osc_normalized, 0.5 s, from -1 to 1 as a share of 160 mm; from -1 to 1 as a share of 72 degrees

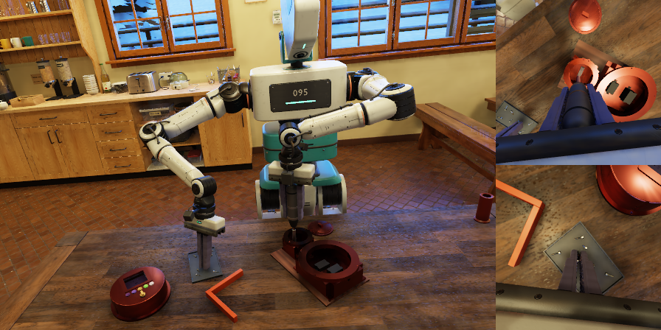R 419 -353 19, 19 -11 -97, -51 -86 0, 6. L 375 -60 156, 1 -1 -100, 40 92 0, 36. Base. Camera 1256 -121 718, -91 -7 -40, -3 99 -10

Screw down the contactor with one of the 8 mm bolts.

[-0.008, 0.005, 0.032, 0.004, 0.007, 0.000, 0.85, 0.000, 0.000, 0.000, 0.000, 0.000, 0.000, 1.00, 0.000, 0.000, 0.000]
